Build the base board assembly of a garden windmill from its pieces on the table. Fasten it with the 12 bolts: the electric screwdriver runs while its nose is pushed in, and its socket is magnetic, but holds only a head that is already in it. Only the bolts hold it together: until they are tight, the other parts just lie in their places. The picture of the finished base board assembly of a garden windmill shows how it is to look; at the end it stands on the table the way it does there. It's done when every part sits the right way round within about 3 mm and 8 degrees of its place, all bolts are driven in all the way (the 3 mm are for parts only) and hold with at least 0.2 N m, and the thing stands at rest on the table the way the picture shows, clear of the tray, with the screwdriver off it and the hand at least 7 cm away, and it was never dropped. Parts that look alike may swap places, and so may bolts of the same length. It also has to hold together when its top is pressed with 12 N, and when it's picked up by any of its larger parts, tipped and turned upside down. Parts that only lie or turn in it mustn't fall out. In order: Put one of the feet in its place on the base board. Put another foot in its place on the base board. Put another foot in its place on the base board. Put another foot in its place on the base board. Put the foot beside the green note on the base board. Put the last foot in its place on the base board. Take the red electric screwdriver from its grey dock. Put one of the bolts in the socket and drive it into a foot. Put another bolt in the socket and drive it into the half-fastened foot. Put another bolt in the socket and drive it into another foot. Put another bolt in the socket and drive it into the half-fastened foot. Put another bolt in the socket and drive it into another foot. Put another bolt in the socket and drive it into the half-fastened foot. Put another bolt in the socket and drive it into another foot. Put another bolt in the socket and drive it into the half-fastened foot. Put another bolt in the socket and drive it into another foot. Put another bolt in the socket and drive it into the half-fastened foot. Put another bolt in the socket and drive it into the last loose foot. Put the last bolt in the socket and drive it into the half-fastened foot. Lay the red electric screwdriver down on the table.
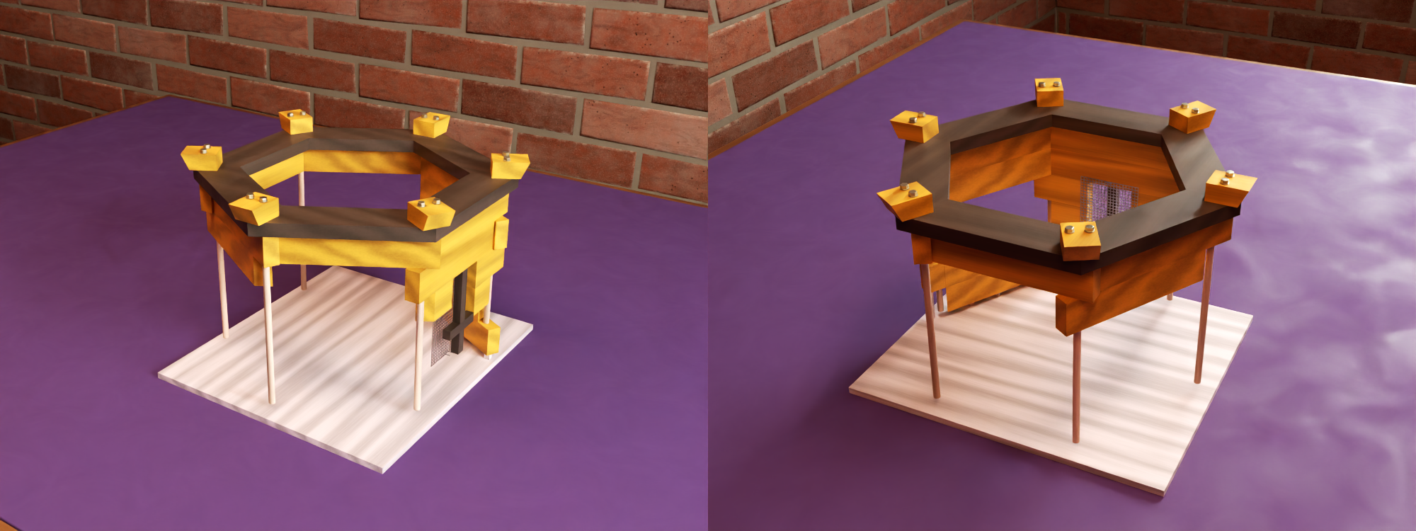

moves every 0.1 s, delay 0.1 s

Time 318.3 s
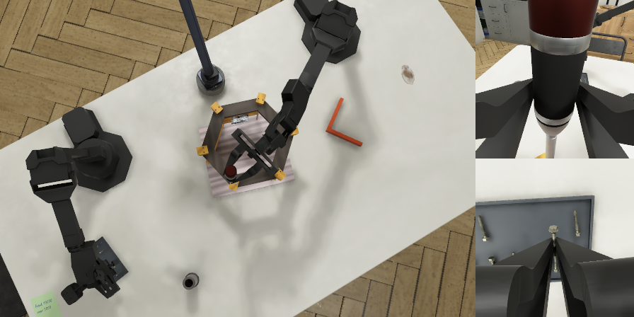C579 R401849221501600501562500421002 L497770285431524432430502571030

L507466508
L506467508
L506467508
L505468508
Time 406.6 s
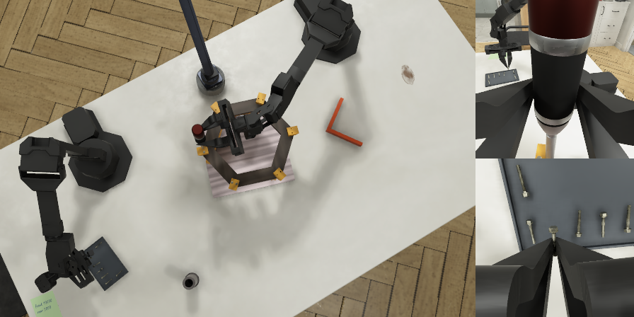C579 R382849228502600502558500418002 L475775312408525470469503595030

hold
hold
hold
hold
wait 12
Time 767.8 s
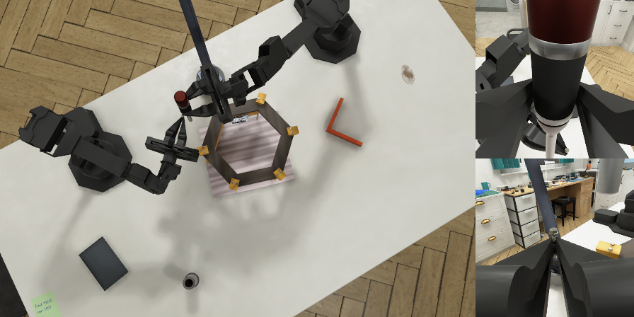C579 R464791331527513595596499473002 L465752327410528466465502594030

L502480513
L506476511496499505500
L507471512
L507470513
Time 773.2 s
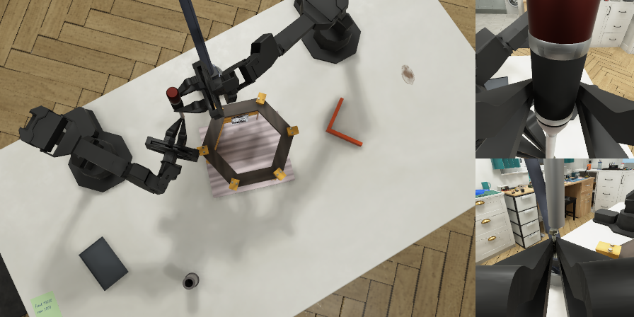C579 R464790331527513595596499473002 L461757330410527465465502593030

L507473511
L507472510
L507472510
hold
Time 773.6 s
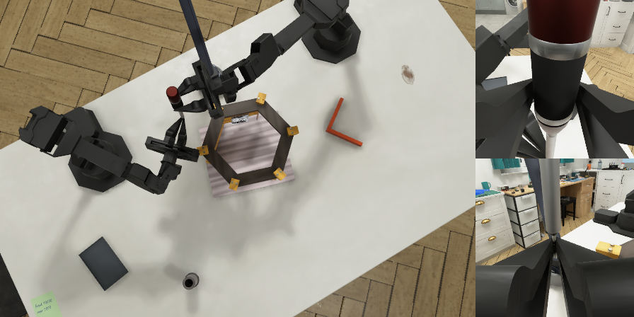C579 R464790331527513595596499473002 L461758331410527465465502594030

L506472510
L505473510
hold
L505473511
hold
L505473511
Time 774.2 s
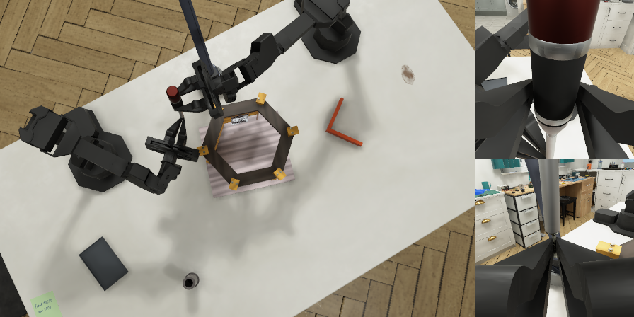C579 R464791331527513595596499473002 L461758331410526465464503593030

hold
L505474510
hold
L506475510
L507476510
L507477510
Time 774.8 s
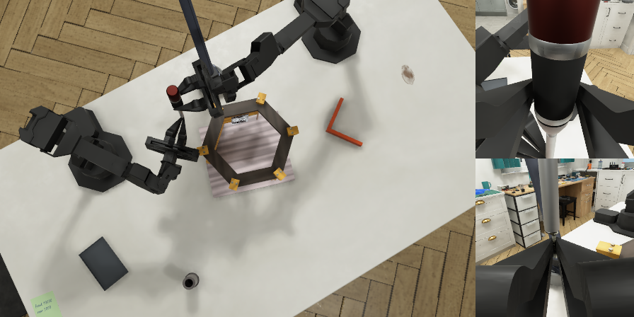C579 R464791331527513596596499473002 L461758331410526465464503593030

L506477509
L506475509
hold
hold
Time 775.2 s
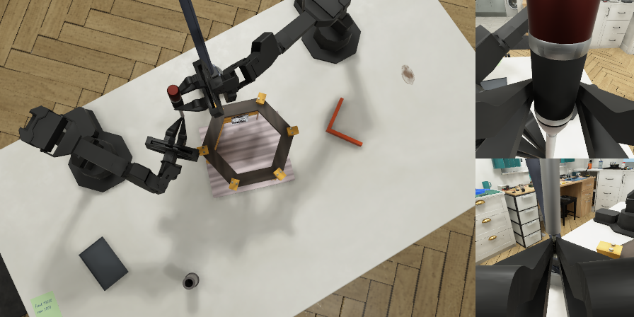C579 R464791331526513596596499474002 L461759332410526465465503593030

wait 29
R501494499500501498515
R501495499500500498514 L506472509497500504500
L507468509496500505500
R501496499 L508467509
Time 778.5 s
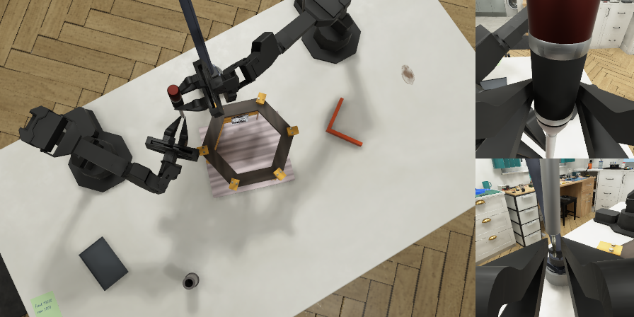C579 R464791331526513596596499474015 L461759332410526465465503593030

hold
R500496495
R499495490
R499494487 L508467509
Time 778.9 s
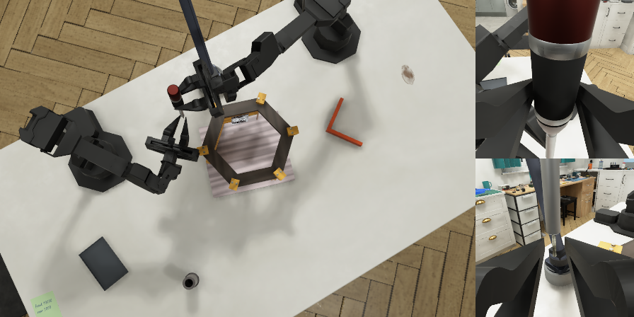C579 R464791331526513596597499474016 L461759332410526465465503593030

R499494486499500498495 L509466509
R497494482496500498500 L514455508495500505500
R494496475492500498497 L523444508
R487502462482501499500 L540444507496500504500
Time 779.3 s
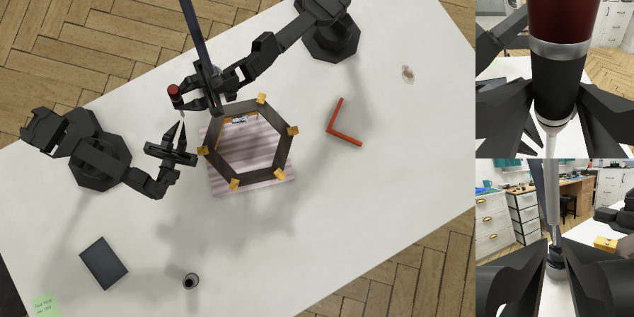C579 R463790327526515595597499474008 L461758332410526466465503594030

R480508451472502501533 L558452507496499502500
R475513442463503503500 L571465509497499501500
R473514436460504506500 L576478514498499501500
R470513435459506508500 L575488521499499501500
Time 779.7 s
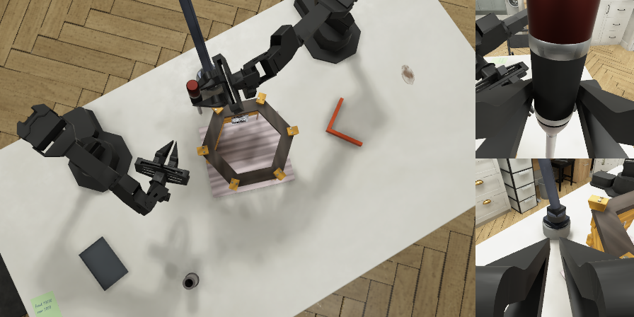C579 R457795311527542587596495473008 L476752332411528465465505594030

R467509434460507510500 L573493528
R463504434461508511500 L570499535
R461498432463509511500 L567504538499499504500
R459493432464510512500 L560509538
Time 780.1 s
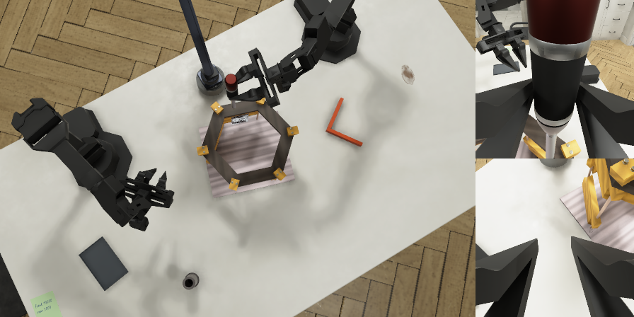C579 R446800291523576560595496469031 L499756338411530465465505593030

R457489433466511512500 L551511534499499505500
R454484440467511513500 L537511527
R452479446469511512500 L526508519499499504500
R454477456473510511500 L516503514
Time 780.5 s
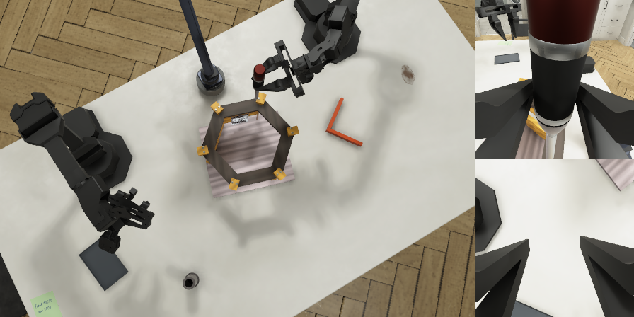C579 R432799271514595528591498459041 L515764347411529464464504593030

R460476464477509510500 L511499510498499503500
R468479473482507508500 L508496508
R476481480486505505500 L506494506
R485485487490504502500 L505492505
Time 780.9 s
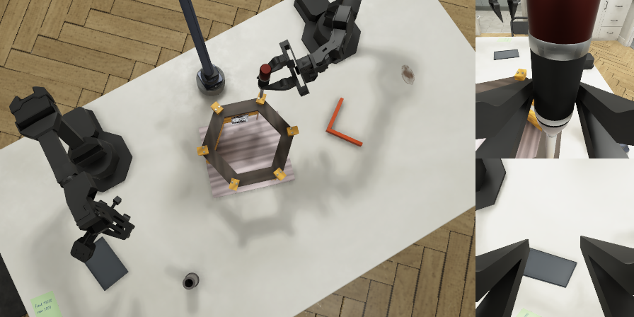C579 R419795260503600506587500451041 L518768348411529464463503593030

L504491505
hold
hold
hold
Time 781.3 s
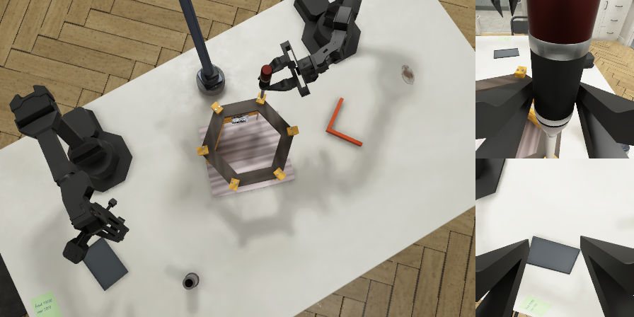C579 R417793258501600502586500449041 L518770349411529464463503593030

hold
L502486504
hold
hold
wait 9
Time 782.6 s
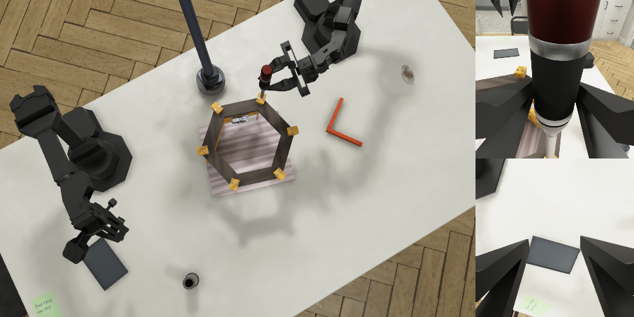C579 R417793258501600502586500449041 L518770349411529464463503593030

hold
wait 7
L503487504
L503488505
L504489505
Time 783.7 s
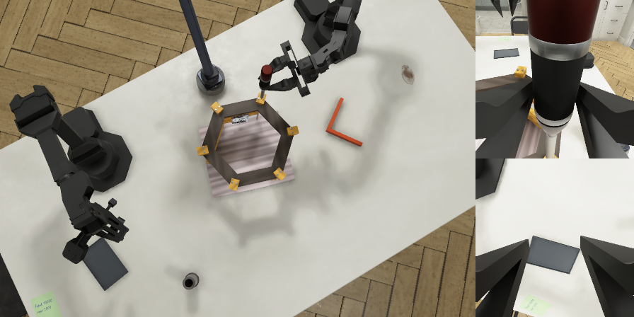C579 R417793258501600502586500449041 L519770349411529464463503593030

hold
L504488505
hold
L503488505
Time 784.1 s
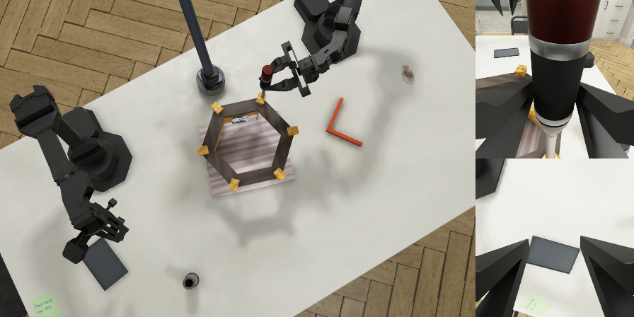C579 R417793258501600502586500449041 L519771349411529463463503593030

L502488505
L502489504
L502490504
L503491503
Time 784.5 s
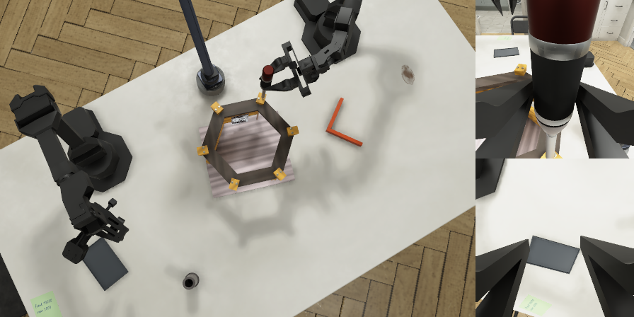C579 R417793258501600502586500449041 L519771349411529464463503593030

L503492503
L502493502
hold
hold
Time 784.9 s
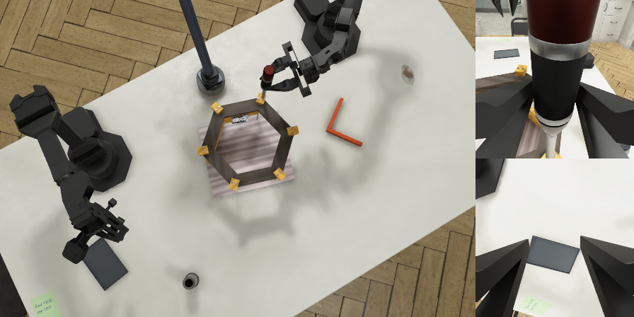C579 R417793258501600502586500449041 L520771349411528463463503593030

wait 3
L501492502
L500487500
L499482499498500500500
L497479498
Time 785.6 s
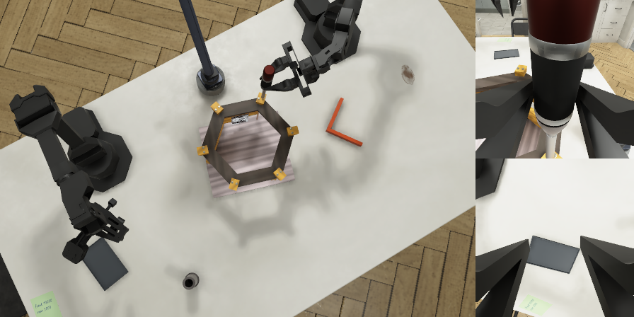C579 R417793258501600501586500449041 L520771349411528463462503593030

L495477498
L493480498
L493482498
L495488499498500502500
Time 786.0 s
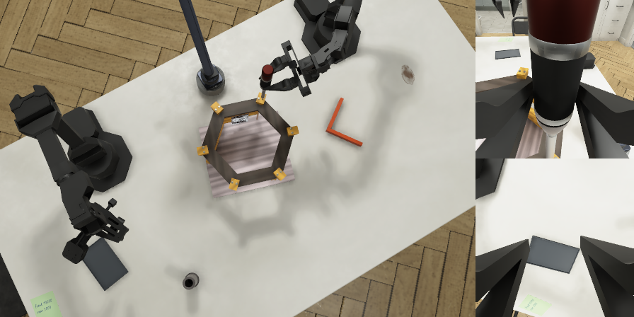C579 R417793258501600501586500449041 L519768348412529463463503593030

L497492500499499502500
L501492502498499502500
L503491505
L504492506
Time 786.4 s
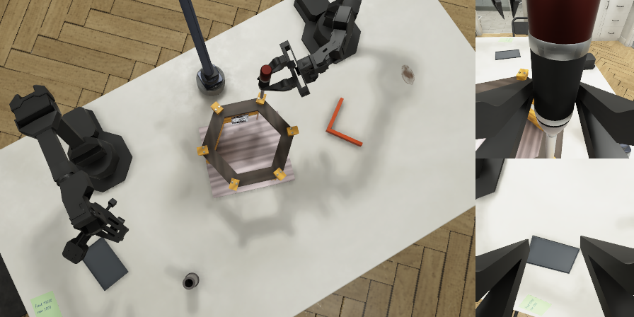C579 R417793258501600501586500449041 L518768348412529463462503593030

L504490506497500503500
L504489506
hold
hold
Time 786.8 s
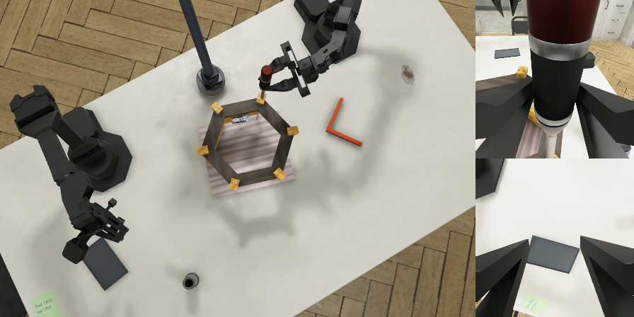C579 R417793258501600501586500449041 L519770348412529463463503593030

hold
hold
hold
hold
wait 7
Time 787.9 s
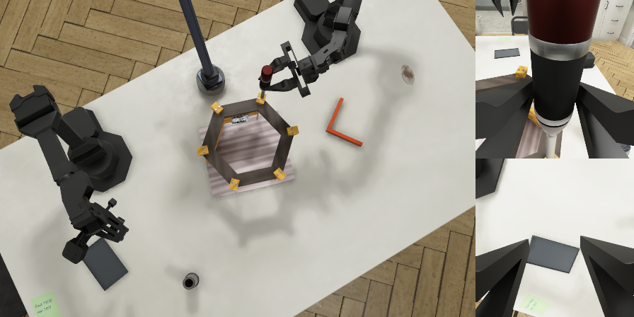C579 R417793258501600501586499449041 L519770348412529463463503593030

hold
hold
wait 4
L502487505
L503488505
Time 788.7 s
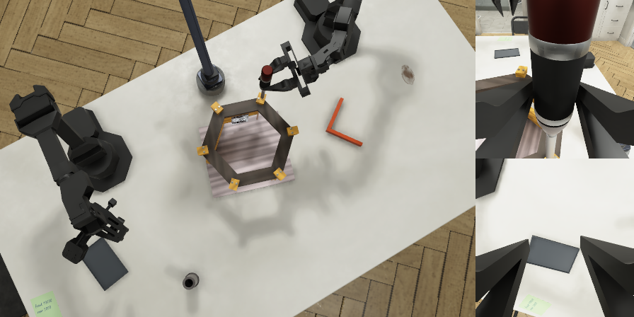C579 R417793258501600501586499449041 L519770348412529463463503593030

hold
L504488505
hold
L503488505
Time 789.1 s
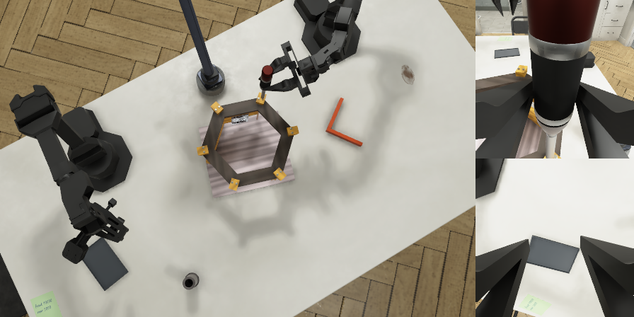C579 R417793258501600501586499449041 L519770349412529463463503593030

L503488505
L503489505
L503489505
L503490504
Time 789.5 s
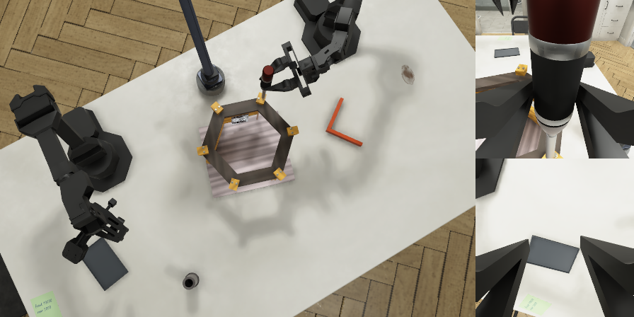C579 R417793258501600501586499449041 L519771349412529463463503593030

L502490504
L502491504
L501491504
L502490504
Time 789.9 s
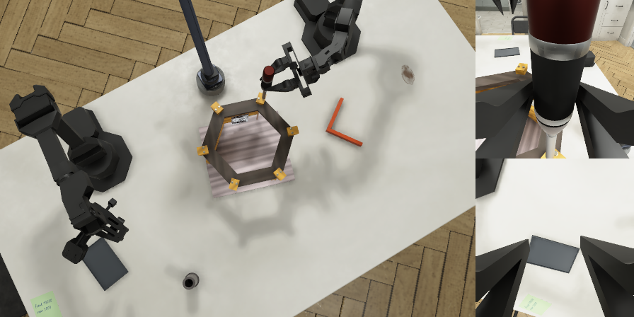C579 R417793258501600501586499449041 L520772349412529463463503593030

hold
hold
hold
L501487504
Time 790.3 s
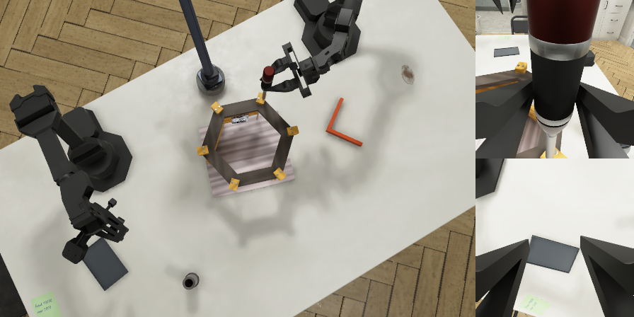C579 R417793258501600501586499449041 L520773349411529463463503593030

hold
L501490504
L501492504
L501494503
L502493503
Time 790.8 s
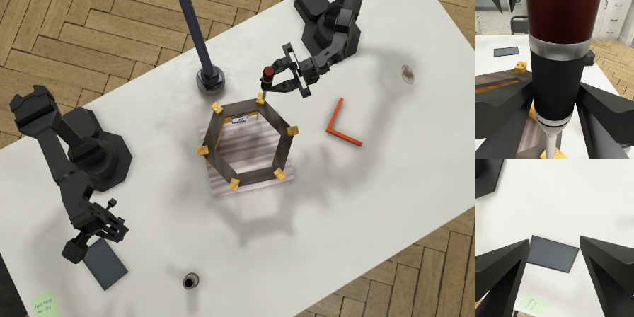C579 R417793258502600501586499449041 L520774349411529463463504593030

L502493503
L502493502
L502493502
L501492502
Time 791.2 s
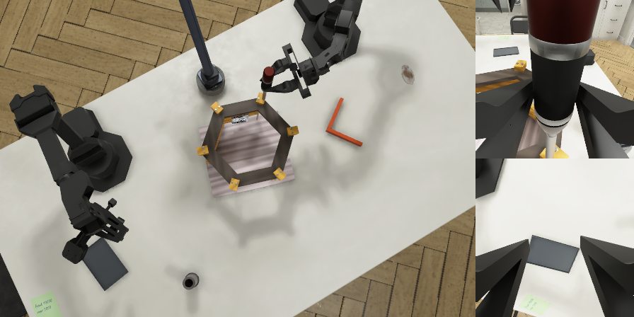C579 R417793258502600501586499449041 L520775349411528464463504593030

L501492502
hold
hold
hold
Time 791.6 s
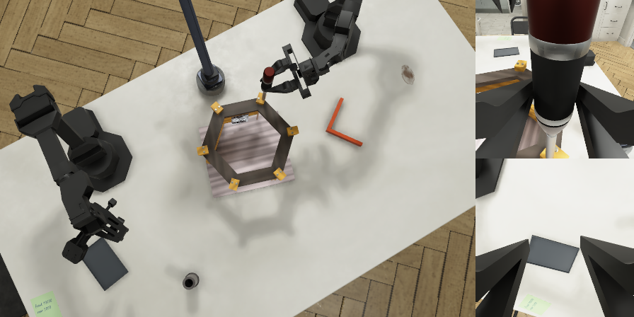C579 R417793258502600501586499449041 L520775349411528463463504593030

hold
hold
hold
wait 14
L501492502
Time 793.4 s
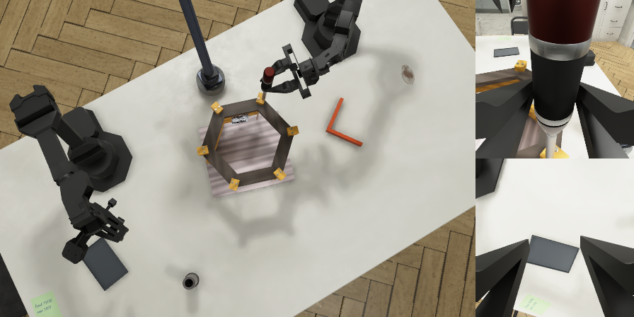C579 R417793258502600501586499449041 L520776349411528463463504593030

L501494502500500501500
L500497501
L500500501
L500502500501500500500
L500506500
L501508500502500499500
L501510500502500498500
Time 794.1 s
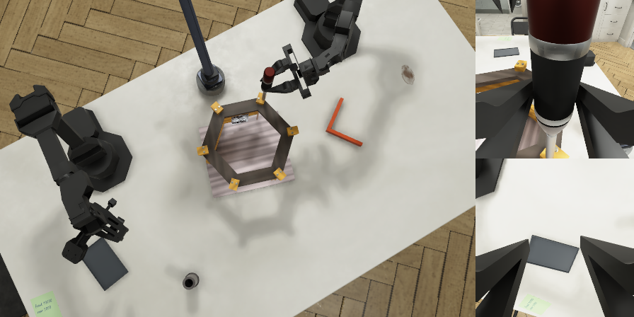C579 R417793258502600501586499449041 L520776349411527463463504593030

L501510500
L501510500
L501510500
L501510500
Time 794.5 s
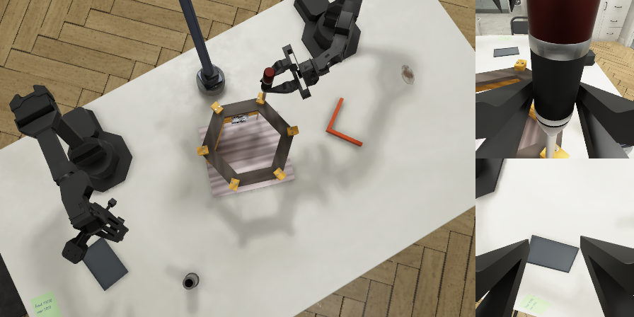C579 R417793258502600501586499449041 L520776349411528463463504593030

L501510500
L501510500
L500510500
hold
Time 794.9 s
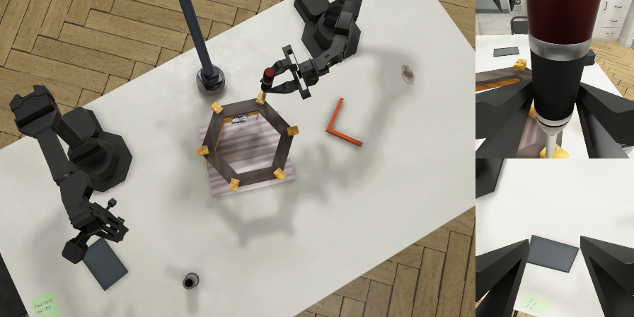C579 R417793258502600501586499449041 L520777349411528463463504593030

hold
hold
hold
hold
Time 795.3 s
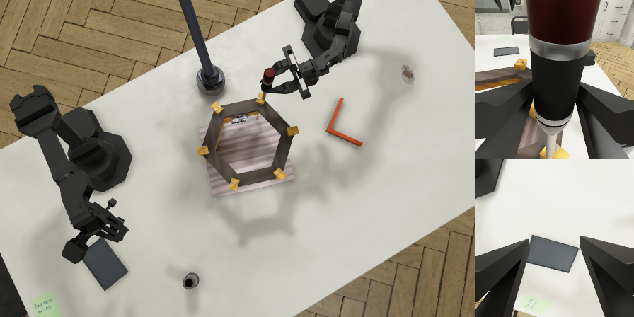C579 R417793258502600501586499449041 L520777349411528463462503593030

hold
hold
L500509500
hold
